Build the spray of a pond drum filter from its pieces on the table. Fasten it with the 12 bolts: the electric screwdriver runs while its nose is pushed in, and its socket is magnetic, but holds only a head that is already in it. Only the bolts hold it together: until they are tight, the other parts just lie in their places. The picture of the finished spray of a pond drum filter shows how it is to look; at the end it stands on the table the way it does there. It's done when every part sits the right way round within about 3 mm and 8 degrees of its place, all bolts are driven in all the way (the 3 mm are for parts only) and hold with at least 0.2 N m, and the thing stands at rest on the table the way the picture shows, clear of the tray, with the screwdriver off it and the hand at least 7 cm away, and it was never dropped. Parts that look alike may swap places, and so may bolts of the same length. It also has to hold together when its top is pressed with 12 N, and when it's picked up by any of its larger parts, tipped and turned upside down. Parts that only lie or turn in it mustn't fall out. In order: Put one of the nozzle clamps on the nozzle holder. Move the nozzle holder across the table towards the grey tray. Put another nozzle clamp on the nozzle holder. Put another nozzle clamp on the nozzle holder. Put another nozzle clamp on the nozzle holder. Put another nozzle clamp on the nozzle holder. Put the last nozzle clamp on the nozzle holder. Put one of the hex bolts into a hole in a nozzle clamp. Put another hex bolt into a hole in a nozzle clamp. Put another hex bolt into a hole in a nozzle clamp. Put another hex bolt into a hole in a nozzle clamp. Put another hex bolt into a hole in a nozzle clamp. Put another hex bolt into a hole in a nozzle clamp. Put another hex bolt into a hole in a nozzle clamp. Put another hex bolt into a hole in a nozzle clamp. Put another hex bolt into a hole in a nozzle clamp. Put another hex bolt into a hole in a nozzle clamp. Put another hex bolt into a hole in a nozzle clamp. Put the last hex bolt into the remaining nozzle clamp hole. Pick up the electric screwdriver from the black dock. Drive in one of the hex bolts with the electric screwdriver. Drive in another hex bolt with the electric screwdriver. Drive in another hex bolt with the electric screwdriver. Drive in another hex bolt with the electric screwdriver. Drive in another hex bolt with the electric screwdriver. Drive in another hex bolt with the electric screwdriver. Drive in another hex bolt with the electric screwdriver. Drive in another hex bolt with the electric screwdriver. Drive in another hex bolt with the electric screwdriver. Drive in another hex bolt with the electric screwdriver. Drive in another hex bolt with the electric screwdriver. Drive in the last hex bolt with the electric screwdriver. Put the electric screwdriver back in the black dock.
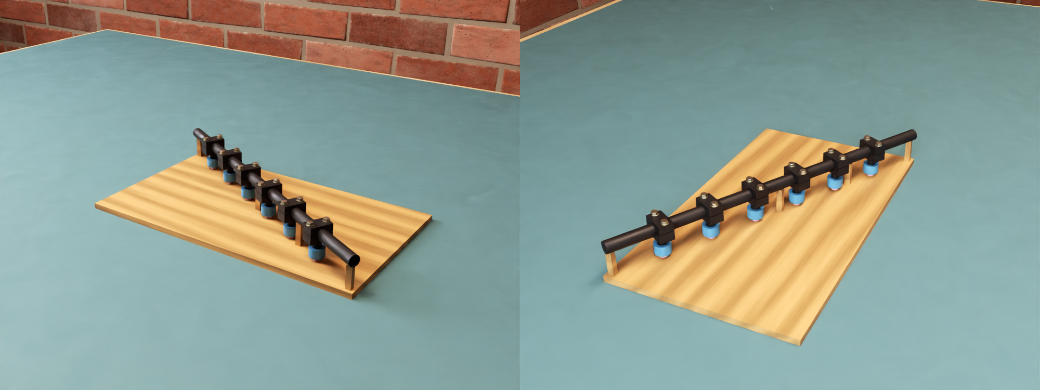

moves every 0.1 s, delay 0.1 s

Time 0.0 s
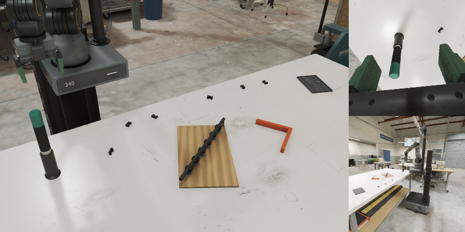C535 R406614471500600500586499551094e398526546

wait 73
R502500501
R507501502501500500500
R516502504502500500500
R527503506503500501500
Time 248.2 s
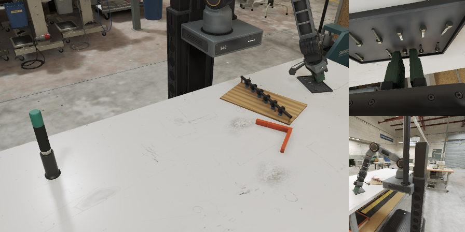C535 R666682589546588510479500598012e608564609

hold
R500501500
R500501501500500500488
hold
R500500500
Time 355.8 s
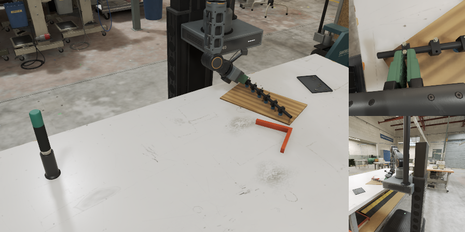C535 R577673574576559528537496407006e543562582

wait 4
R500501500
R500502500
R500503500
R500503500
R500502500
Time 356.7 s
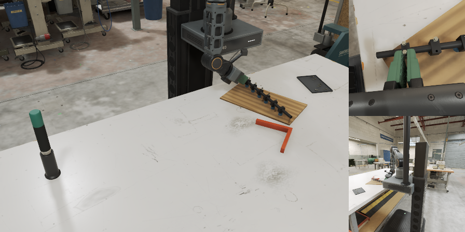C535 R577674574576559528537496407006e543563582

R500502501
R500502501
R500502500
hold
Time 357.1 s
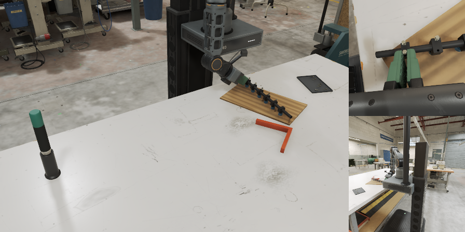C535 R577675574576558528537496407006e542564582

hold
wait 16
R500500500500500500515
R500500500500500500506
hold
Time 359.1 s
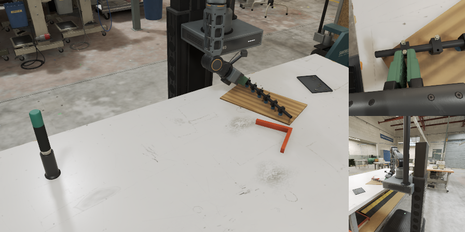C535 R577675574576559528537496407006e542564581

hold
hold
hold
R499496500
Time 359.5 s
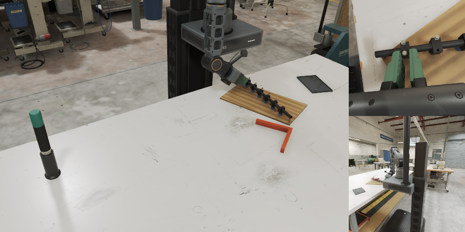C535 R577675574576559528537496407012e542564581

R498490500
R500483498501499501500
R506477496504497502500
R516476493508494507503
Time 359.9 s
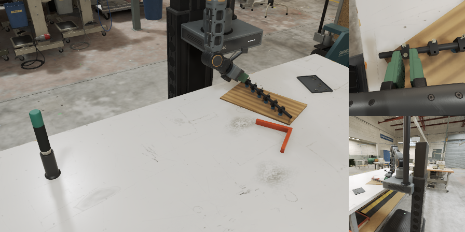C535 R577670574575559529538497408012e543560584

R527480487514490513500
R534485484516487517500
R535490483514488521495
R536494485511490524500
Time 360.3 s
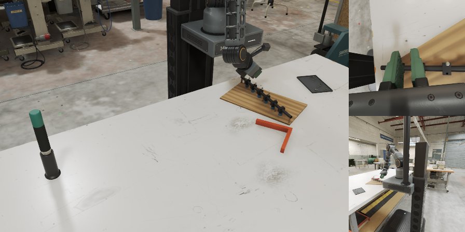C535 R589661568555565552550524417015e556556586

R539496487508491525500
R541498489504492526504
R540500492500493527500
R541501494496495527500
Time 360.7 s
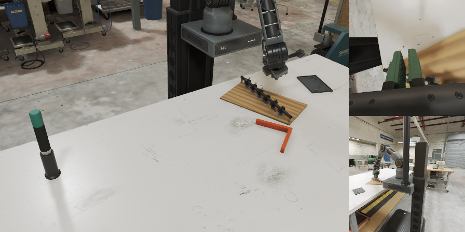C535 R607660563519574564546551427009e574561586

R542502495492496527500
R541503497488497525500
R541504499484499523500
R542505502481500521500
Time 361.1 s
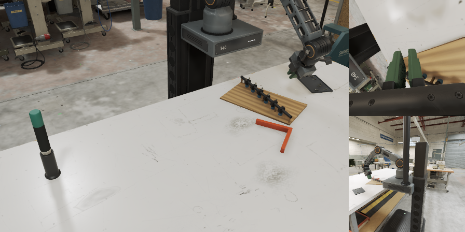C535 R625661561484583553528555422009e592568590

R542506505479501519500
R542508508477502516500
R543511511475502513500
R543514513474503509500
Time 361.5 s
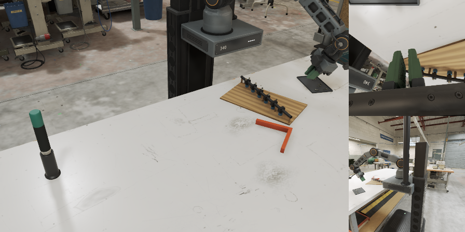C535 R643664564460588525514533407009e607576599

R541516514473504506500
R535519512475503503500
R526524510481502500500
R515523507488502499500
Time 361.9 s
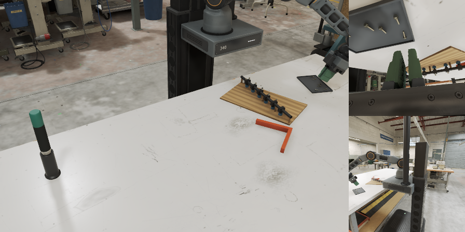C535 R660672570453588493508496400009e618585610

R507517503494501499500
R503510500
R501505499
hold
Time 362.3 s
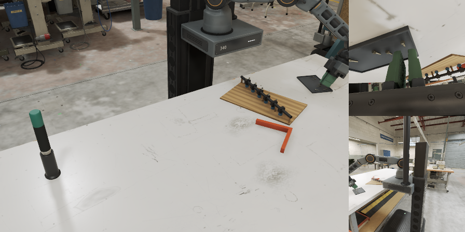C535 R663678571454588486507488401009e622592613

hold
hold
hold
hold
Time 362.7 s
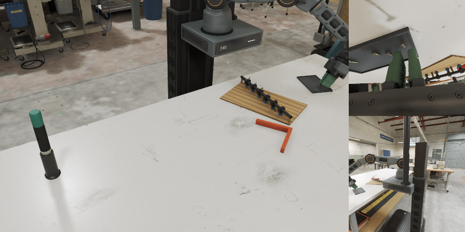C535 R663678571454588486507488401009e622592613

hold
hold
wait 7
R500502500500499500500
R500504500500497500500
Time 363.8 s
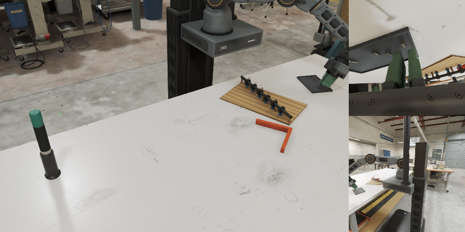C535 R663678571454588486507488401009e622592613

R500505500500496500500
R500505500
R500504500500499500500
R500503500
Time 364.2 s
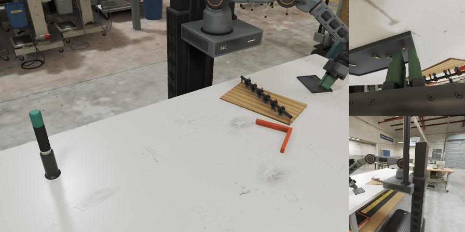C535 R663680571455588484511488401009e622593613

hold
R500501500
R500501500500499500500
R499501500500497500500
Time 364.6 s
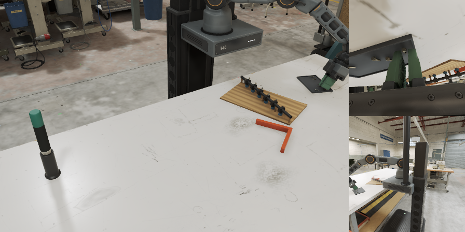C535 R663681571455588484512488401009e622593613

R499500501500494500500
R500500501500491500500
R500500501500489500500
R500500501500488500500
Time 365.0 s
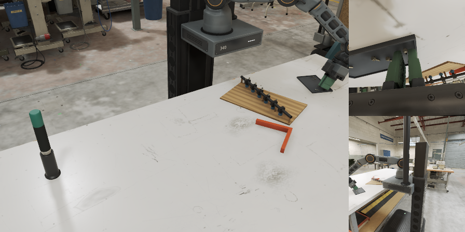C535 R663682571456588480520488403009e622591614

R500500500500490500500
R500499500501494500500
R500500500503497501500
R500501500504499502500
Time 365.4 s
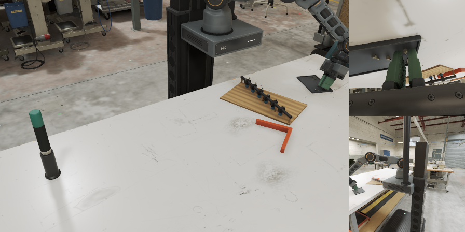C535 R663682572460588475534489407009e622588615

R500502499505500502500
R500501499506500502500
R500501499505500501500
R500501500503500501500
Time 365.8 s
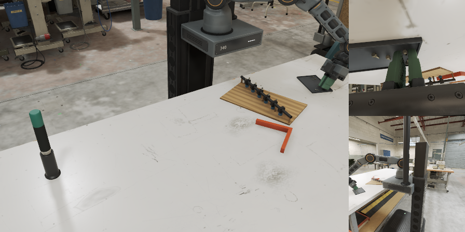C535 R663682571457588481535497406009e622591614

R500500500502500501500
hold
hold
R500500500500500500491
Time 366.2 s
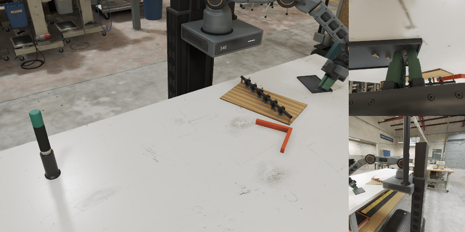C535 R663682571456589484535501406009e622593613

hold
hold
hold
hold
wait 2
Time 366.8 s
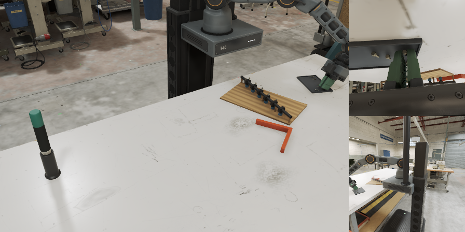C535 R663682571456588484535501406006e622593613

R500496500
R500490501
R500487500
R500488500
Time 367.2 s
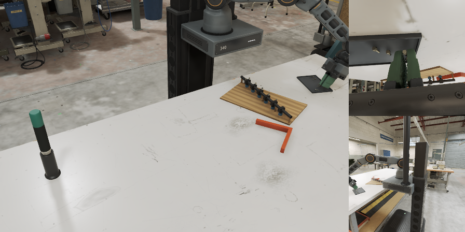C535 R663679572456589484535501406006e622591613

R499492499
hold
hold
hold
hold
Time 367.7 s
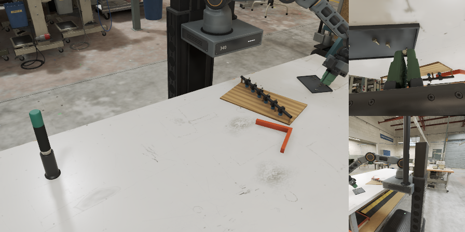C535 R663677571456588484535501406006e621588613

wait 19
R500499500
R498494500501500500500
R494488500504500500500
R482484498511501500500
R469483496520501500500
